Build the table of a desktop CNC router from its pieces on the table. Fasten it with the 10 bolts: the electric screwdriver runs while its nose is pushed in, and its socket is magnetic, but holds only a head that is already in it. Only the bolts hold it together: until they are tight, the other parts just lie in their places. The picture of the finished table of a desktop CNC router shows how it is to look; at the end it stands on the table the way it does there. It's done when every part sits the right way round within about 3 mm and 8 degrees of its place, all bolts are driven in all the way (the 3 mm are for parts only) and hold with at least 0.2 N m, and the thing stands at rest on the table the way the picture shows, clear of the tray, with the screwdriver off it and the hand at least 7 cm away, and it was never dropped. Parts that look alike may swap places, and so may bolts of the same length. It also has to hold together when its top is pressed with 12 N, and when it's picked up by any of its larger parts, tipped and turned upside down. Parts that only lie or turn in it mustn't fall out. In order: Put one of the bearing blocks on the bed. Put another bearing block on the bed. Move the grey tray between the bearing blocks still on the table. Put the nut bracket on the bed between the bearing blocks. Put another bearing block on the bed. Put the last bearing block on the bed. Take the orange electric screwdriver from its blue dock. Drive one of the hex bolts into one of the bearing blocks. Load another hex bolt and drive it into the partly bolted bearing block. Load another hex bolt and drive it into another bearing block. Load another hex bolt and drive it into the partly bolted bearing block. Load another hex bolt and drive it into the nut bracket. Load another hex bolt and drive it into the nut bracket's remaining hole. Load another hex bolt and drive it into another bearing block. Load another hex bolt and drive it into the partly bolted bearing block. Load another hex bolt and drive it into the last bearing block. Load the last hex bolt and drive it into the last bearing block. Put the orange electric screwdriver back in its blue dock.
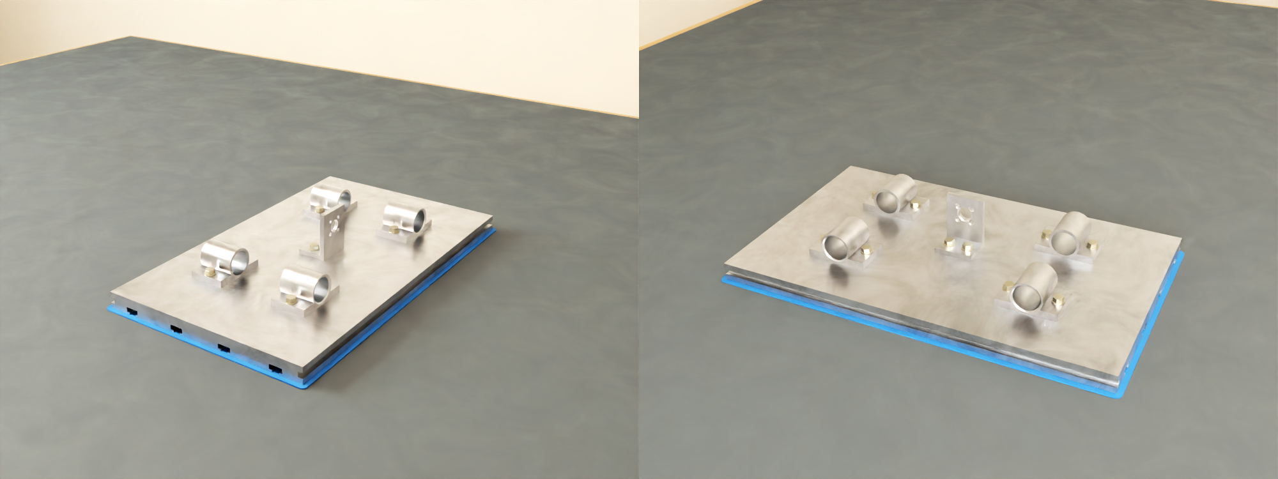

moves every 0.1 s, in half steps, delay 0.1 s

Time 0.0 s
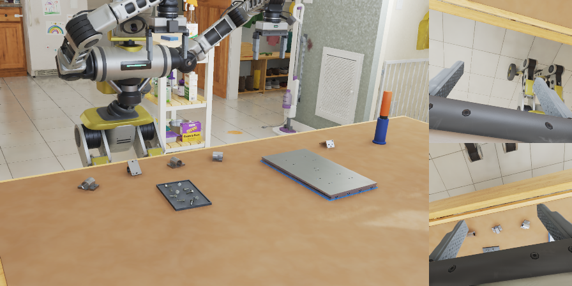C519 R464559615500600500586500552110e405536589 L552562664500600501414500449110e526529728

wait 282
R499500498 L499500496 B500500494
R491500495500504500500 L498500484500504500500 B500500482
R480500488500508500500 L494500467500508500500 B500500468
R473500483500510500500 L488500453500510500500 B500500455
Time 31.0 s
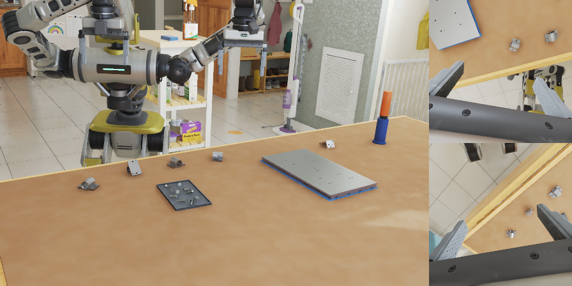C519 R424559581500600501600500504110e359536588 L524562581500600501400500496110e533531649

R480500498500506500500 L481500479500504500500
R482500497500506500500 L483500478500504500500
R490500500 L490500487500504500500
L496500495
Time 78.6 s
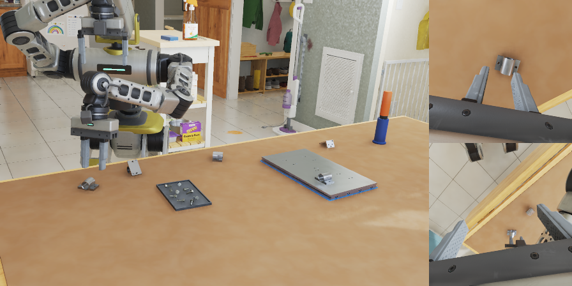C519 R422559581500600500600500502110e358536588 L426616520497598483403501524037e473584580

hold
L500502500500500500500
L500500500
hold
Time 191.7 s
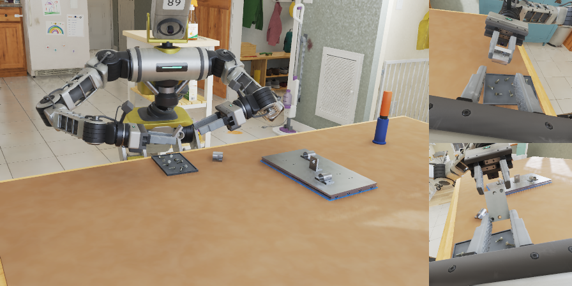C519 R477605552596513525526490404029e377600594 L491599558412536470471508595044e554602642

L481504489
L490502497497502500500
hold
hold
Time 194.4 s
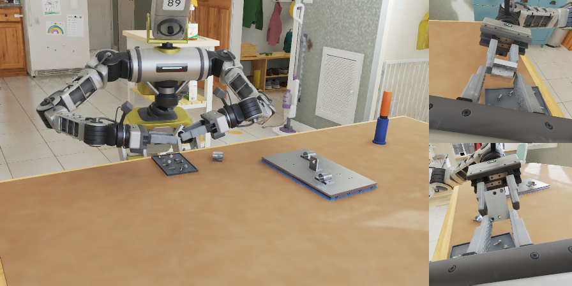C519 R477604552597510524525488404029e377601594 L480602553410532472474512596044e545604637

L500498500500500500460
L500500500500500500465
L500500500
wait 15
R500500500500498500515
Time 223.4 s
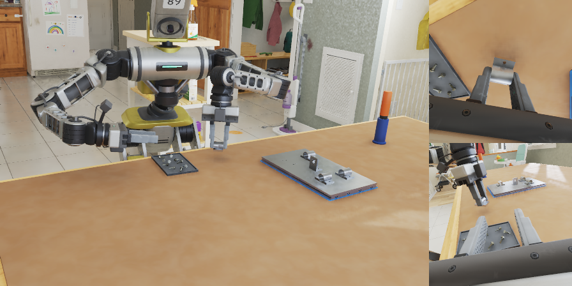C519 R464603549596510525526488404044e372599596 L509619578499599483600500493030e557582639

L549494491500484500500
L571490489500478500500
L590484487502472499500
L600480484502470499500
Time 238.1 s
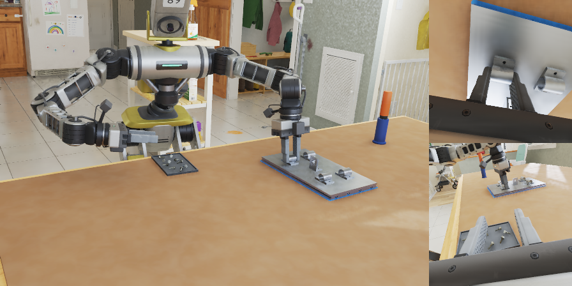C519 R464603549596510525526488404044e372598596 L564624568509599486585500552030e567580647

L500504500
hold
hold
L500494500
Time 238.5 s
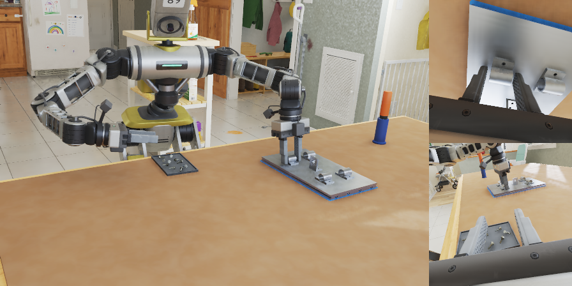C519 R464603549596510525526488404044e372598596 L564625568509599486585499552042e566581647

L500486500
L501472502
L502462506498498501500
L507456512497492502500
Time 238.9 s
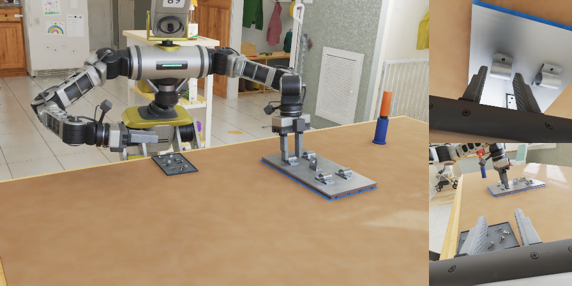C519 R464603549596510525526488404044e372598596 L564621569509599486585499552042e567579647

L515452519494484502511
L527456530488470502500
L538462538483458504500
L548472544479450506500
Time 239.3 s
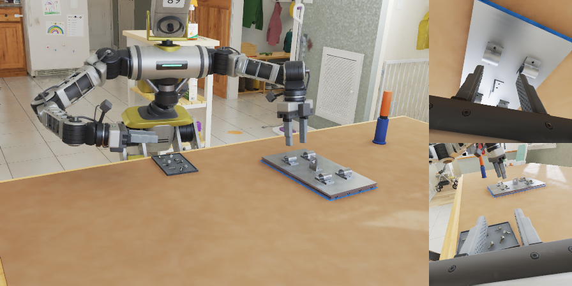C519 R464603549596510525526488404044e372598596 L568611574511598481575505566053e571576652

L550480547476448509500
L551482548475448510500
L554480549476448512500
L559482548476448514500
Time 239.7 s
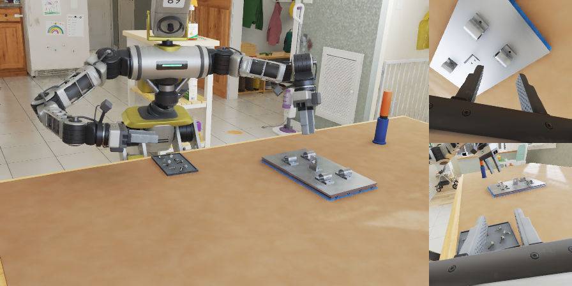C519 R464603549596510525526488404044e372598596 L580606584515593468543523587053e579578668

L563484550474448516500
L562484553472450517500
L560482552472452520500e513488587
L558484553472452520500
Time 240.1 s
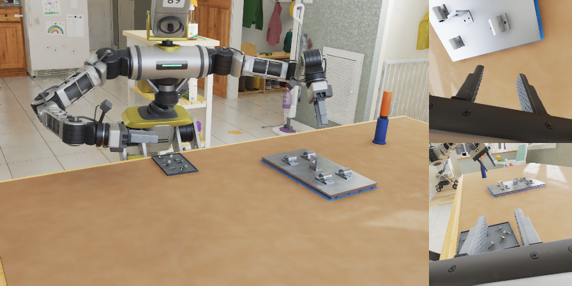C519 R464603549596510525526488404044e372598596 L593602596519588456504544589053e584579685

L558488553471454521500
L558492553470454524500
L558490553472456525500
L555490556470458527500
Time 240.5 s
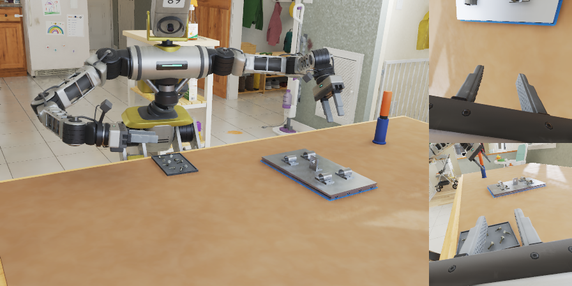C519 R464603549596510525526488404044e372598596 L606599607523580444465560572053e584575705

L556492558468458528500
L558492556470460529500
L559492555469460532500
L560494552469462532500
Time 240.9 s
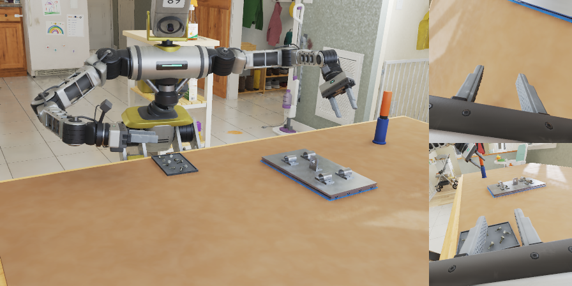C519 R464603549596510525526488404044e372598596 L618597620526571434433562541053e580569722

L558494551467464532500
L560494549466466535500
L561492551467466536500
L562492553467468536500
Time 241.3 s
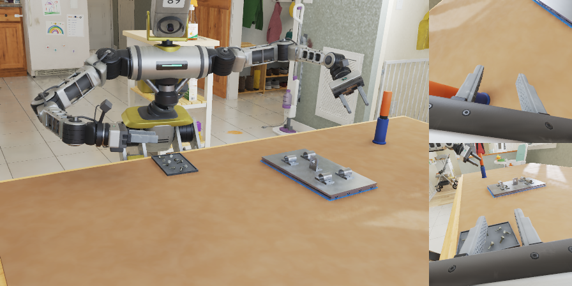C519 R464603549596510525526488404044e372598596 L631596631528560425412547505053e576564731

L564494554467470536500
L564498551466472537500
L562500545467474536500
L552504530474480531500
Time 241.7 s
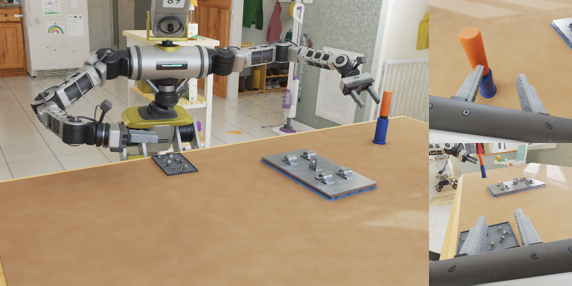C519 R464603549596510525526488404044e372598596 L645595643531548418405519475053e574565735

L538506513480486523500
L526506500488492514500
L512508493
L505506493498498501500
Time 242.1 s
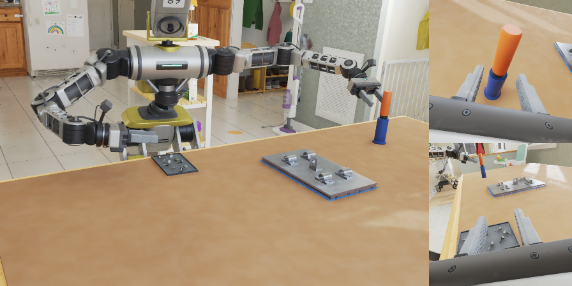C519 R464603549596510525526488404044e372598596 L653596645532542415406500465053e575568732

hold
hold
hold
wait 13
L501500494
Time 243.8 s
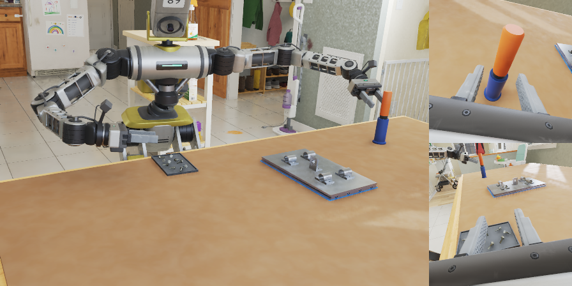C519 R464603549596510525526488404044e372598596 L653597645532542415407500464053e576568732

L502498486
L506498475
L512500467
L514500460
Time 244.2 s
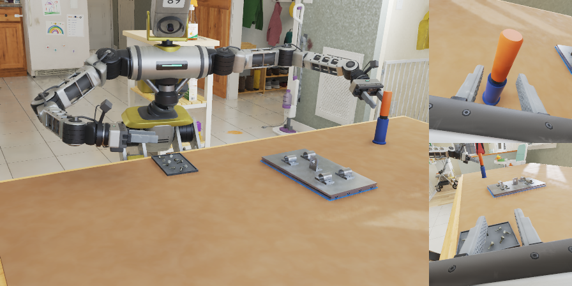C519 R464603549596510525526488404044e372598596 L654596641532542415407500464053e577569729

L513500462
L509498473
L508500484
L505500493
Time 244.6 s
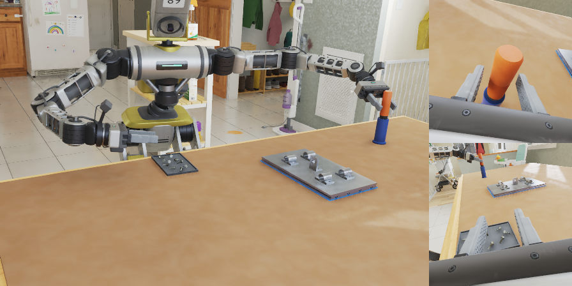C519 R464603549596510525526488404044e372598596 L657596633532542415407500464053e580571722

hold
hold
L500500500500500500460
L500500500500500500460
L500500500500500500460
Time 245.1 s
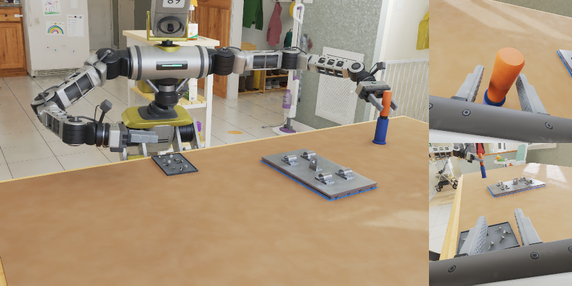C519 R464603549596510525526488404044e372598596 L657596633532542415407500464053e581571721

L500500500500500500490
L500500500500500500490
L498494501500500500490
L498484501
L500462503
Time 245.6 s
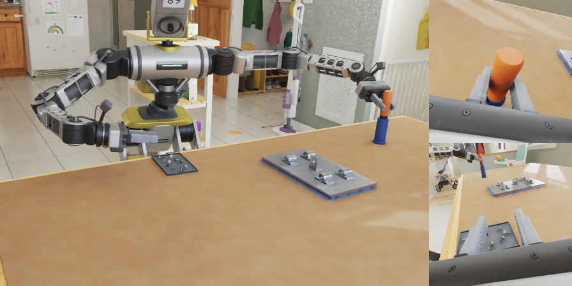C519 R464603549596510525526488404044e372598596 L657596633532542415407500464030e581571722

L501444504
L501432502500500500500
L502426499
L502430499
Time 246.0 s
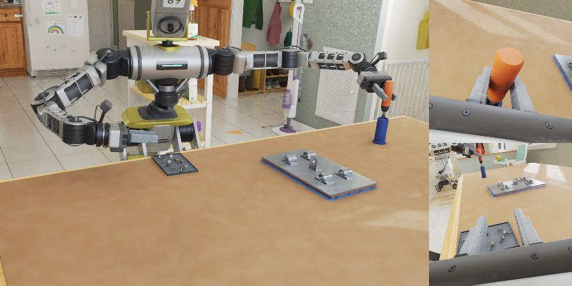C519 R464603549596510525526488404044e372598596 L657585634532543415407500464030e581570721

L500438500
L499454498
L500470500
L499486498
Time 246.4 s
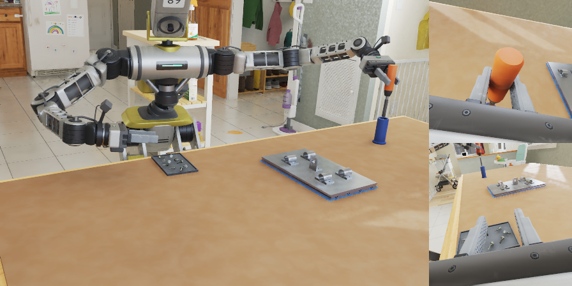C519 R464603549596510525526488404044e372598596 L657573633532543416407500464030e582570718

L499494498
hold
hold
hold
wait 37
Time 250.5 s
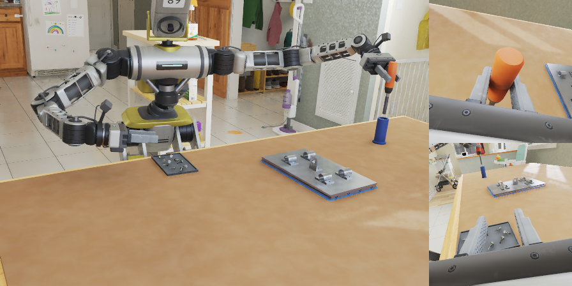C519 R464603549596510525526488404044e372598596 L657571633532543415407500464030e582570717

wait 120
R501500502501500502500 L494498499
R504502502503502508500 L484498492500502500500
R508504504508504517468 L466500483
R513506507513504526500 L443502474500504500500
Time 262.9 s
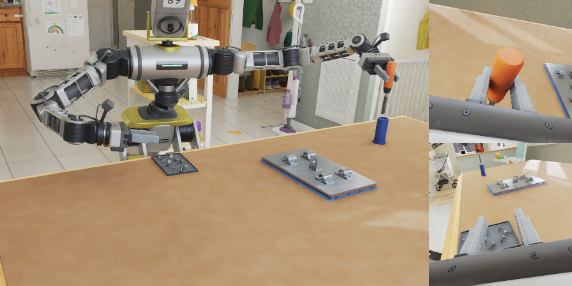C519 R465603549596514524525491404041e372598596 L655571632532543415406500465030e582570718

R519508511517506535500 L425504467500506500500
R523510513521510545500 L411502459500508500500
R524512514521512549500 L403502452500508500500
R524514514521516549500 L403498452500508500500
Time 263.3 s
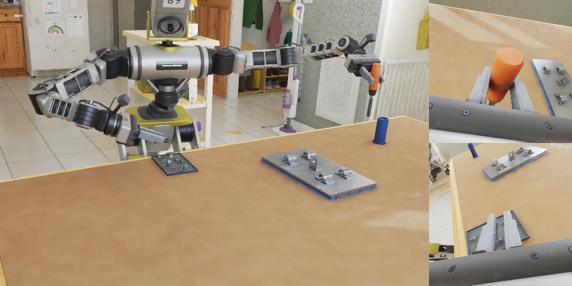C519 R469605552590538522519511403012e371591594 L638572624528543414405500469030e579569725

R524516514520520548500 L407496454500508500500
R523514513519522546500 L406496452498508501500
R520514512519524546500 L403500452498508501500
R520516512517526547500 L403500449500508500500
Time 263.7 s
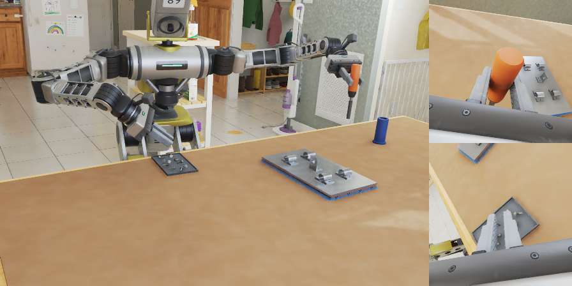C519 R474608555574565518498529404012e376581590 L617572613524543413404500474030e579568726

R521516514515526547500 L403498449500508500500
R520518512511528545500 L400504452500508500500
R517520512508532545500 L398506456500508500500
R514520512508534545500 L399508457500508500500
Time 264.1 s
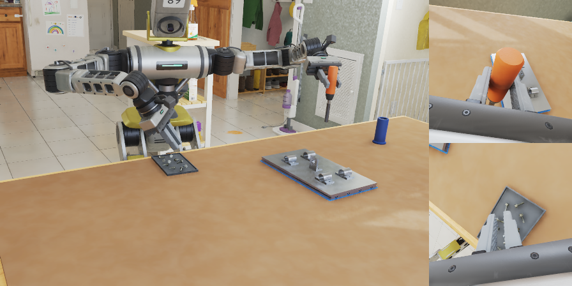C519 R479612558550586512467532411012e386572585 L595572602519543412402500479030e581569721

R512522511505534545500 L402506458498508501500
R510524510501534543500 L403504455498508501500e513506443
R509526508498534540500 L403502452500508500500
R508526504497532538500 L407504454500508500500e510506426
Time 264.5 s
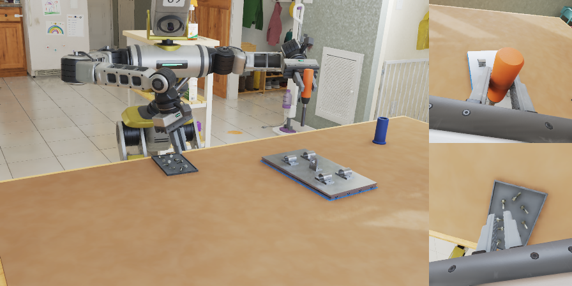C519 R481617560522597505437518425012e400564583 L574573592514542410401500485030e584572710

R505528503497528531500 L410504454499508498500
R504524502496520521500 L407502457497508500500e501506418
R500522500497510512500 L402504458498508501500
R500514500498504507500 L404500459500508500500
